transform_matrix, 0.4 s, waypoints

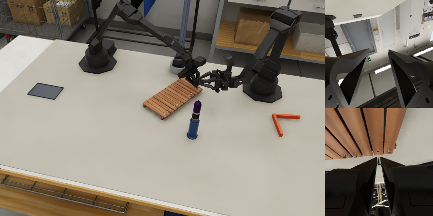R 181 122 54, 27 53 -81, -86 51 5, 6. L 333 134 196, 34 -94 1, 91 33 26, 36. Camera 1261 138 887, -72 -12 -69, -21 98 4
right matrix: -0.434 -0.860 0.268 0.181 -0.680 0.508 0.529 0.122 -0.591 0.047 -0.805 0.054; gripper: 0.006
left matrix: 0.244 0.908 0.340 0.333 0.083 0.330 -0.940 0.134 -0.966 0.257 0.005 0.196; gripper: 0.036

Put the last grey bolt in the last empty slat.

right matrix: -0.437 -0.860 0.263 0.180 -0.675 0.506 0.536 0.121 -0.594 0.057 -0.802 0.049; gripper: 0.001
left matrix: 0.245 0.908 0.339 0.333 0.082 0.329 -0.941 0.134 -0.966 0.258 0.007 0.196
